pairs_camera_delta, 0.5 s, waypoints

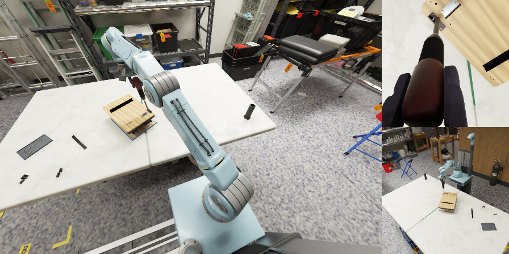R -296 -221 667, 6 66 75, -95 27 -16, 34. Base. Camera 674, 0 -62 -78

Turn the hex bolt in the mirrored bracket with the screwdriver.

position x=+0 y=-5 z=+4 rotation rx=+1.9 ry=+13.3 rz=+14.2 grip=-9
